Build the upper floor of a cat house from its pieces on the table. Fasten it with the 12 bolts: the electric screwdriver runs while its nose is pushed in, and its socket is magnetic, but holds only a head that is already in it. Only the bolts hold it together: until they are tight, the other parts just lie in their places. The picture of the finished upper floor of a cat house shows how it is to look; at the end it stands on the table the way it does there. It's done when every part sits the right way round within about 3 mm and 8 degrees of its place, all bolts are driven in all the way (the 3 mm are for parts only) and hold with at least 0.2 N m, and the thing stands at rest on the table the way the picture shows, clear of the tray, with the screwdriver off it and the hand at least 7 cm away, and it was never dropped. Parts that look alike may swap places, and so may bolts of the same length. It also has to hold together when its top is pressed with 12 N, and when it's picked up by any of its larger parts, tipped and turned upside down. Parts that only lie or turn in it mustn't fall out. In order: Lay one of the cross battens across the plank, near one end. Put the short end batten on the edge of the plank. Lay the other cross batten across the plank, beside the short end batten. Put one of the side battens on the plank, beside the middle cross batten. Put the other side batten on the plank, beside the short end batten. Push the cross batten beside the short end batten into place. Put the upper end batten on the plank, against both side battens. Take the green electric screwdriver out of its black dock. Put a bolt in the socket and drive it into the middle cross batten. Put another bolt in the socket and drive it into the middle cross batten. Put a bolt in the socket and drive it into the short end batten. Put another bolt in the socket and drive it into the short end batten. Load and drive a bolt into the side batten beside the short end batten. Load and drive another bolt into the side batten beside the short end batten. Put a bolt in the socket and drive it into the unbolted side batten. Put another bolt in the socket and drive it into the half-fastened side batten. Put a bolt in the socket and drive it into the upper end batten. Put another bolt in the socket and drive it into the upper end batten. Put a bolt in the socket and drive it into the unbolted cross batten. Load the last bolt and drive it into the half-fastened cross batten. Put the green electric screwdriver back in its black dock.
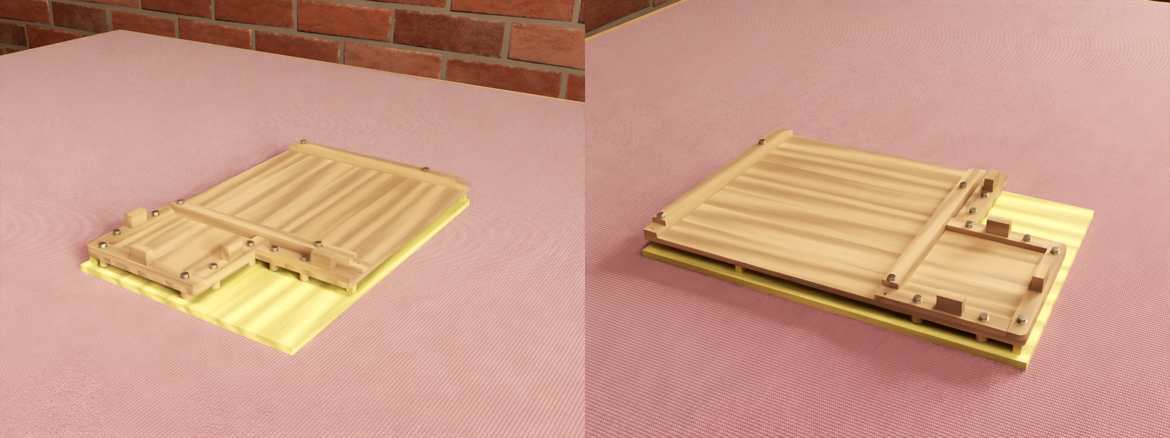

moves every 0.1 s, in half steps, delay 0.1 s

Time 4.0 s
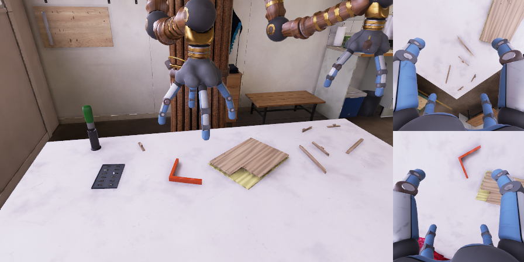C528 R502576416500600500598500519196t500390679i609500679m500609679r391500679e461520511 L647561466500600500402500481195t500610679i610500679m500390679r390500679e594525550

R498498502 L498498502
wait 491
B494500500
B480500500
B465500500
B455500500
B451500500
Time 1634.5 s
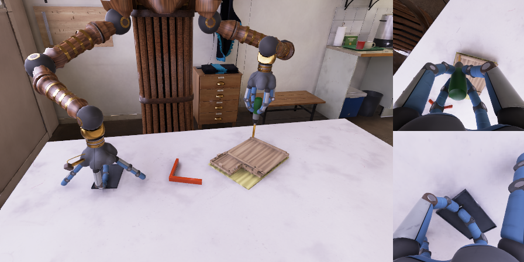C528 R413655428500600500486500599005t500488663i646500657m500512662r354500657e339560498 L573609511497600501597503523029t500525678i524500678m500476678r476500678e624556601

Lt502474484
L498506502t502474484
Lt502474484
L498506502t502474484
R498500500 Lt502474484
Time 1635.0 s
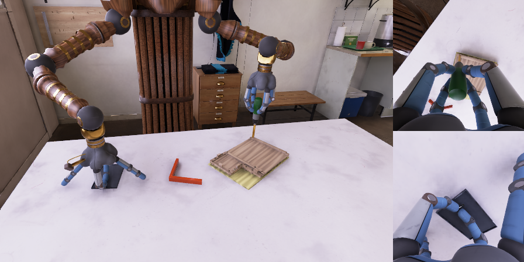C528 R413655428500600500486500599005t500488663i646500657m500512662r354500657e339560498 L573609511497600501597503523029t500525678i524500678m500476678r476500678e624556601

R498502500t500502500m500499500 Lt502474484
R498502500t500505500m500496500 Lt502474484
L498506502t502474484
Rt500504500m500496500 Lt502474484
Rt500501499m500498499r501500501 Lt502474484
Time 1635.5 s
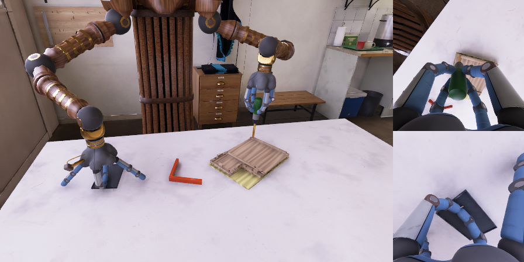C528 R413655428500600500486500599000t500492662i646500657m500509663r354500657e339560498 L573609511497600501597503523029t500525678i524500678m500476678r476500678e624557601

Rt500503497i497500503m500495496r504500503 Lt502474484
Rt500503497i493500506m500494496r507500506 Lt502474484
Rt500504497i492500507r508500506 L498506502t502474484
Ri492500506m500493495r508500506 Lt502474484
Rt500505497i492500506r508500506 Lt502474484
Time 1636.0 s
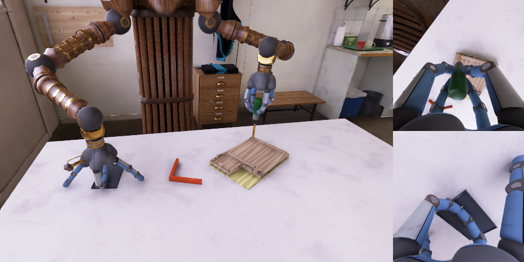C528 R413655428500600500486500599000t500493662i639500663m500508662r362500664e339560498 L573609511497600501597503523029t500525678i524500678m500476678r476500678e624557601

Ri492500506r508500505 Lt502474484i459500471m502540472r537498475
Ri492500505r508500505 Lt501474484i461504472m508540472r539494474
Ri492500505r508500505 Lt501474484i463512472m515539472r538487475
R498502502i494500504r508500505 Li465515473m519539472r538484475
Ri492500505r508500505 L498506502i466515475m518538473r539484475
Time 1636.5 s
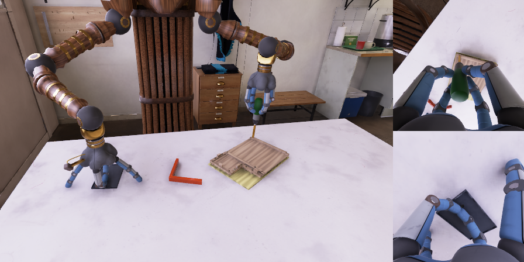C528 R413655428500600500486500599000t500493662i633500668m500508662r368500668e339560498 L573609511497600501597503524028t500525677i520492677m490477677r474507678e624557601

Rt500502498m500496497r508500505 Li464513474r538485475
Ri496500503r508500505 Li461512472
Ri497500502r506500504 Lt501473484i457507471m504539472r533491477
Ri499500501r504500502 Lt501474484i456504471m499539473r531494478
Ri500500499 L498504500t501474484i455500470m495539473r529497479
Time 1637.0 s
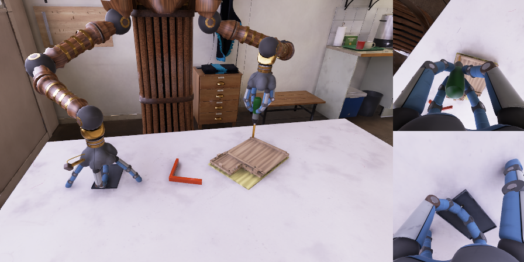C528 R413655428500600500486500599000t500493662i633500668m500508662r370500669e339560498 L573609511497600502597503523029t500524677i529503679m509476677r481496676e624557601

R500502502i499500500r505500503 Lt501474484m494539473r529498479
R500496504i498500501r506500504 Lt502474484i454499470
R500488504t500501499i493500504m500497498 Lt502474484m494539473r529499480
R498480502r504500502 Lt502474484
R500476500r500501500 Lt502474484m494539473
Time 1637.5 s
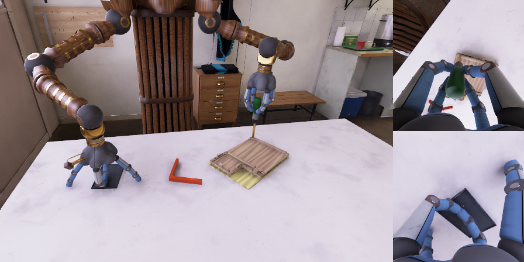C528 R413654428500600500486500599000t500493662i631500669m500508662r373500672e338559498 L573609511497600502597503523029t500525678i529502679m507476677r481497676e624557600

R502478502i500500501m500498499r497500498 Lt502474484i455500470
R502482502i502500499r496500498e503486492 Lt502474484i455499470
R500488502i502500498r496500498 Lt502474484m494539473r530499480
Ri502500498r497500498 L500506500t503474484
Ri503500498r498500499 Lt503474484
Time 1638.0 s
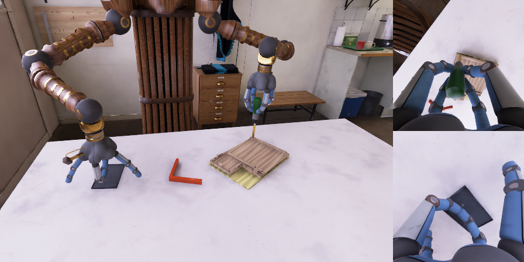C528 R413648428500600500486500599000t500493662i629500670m500507662r370500670e337556497 L573609511497600502597503523029t500525678i528500679m504476678r480499677e624557601

Rm500499499r498500499 L498506502t503474484i455501470r530498479
Ri502500499r498500499 Lt503474484r530497479
Lt503474484
Rt500501500 Lt503474484
Rr499500499 Lt503474484i456503470
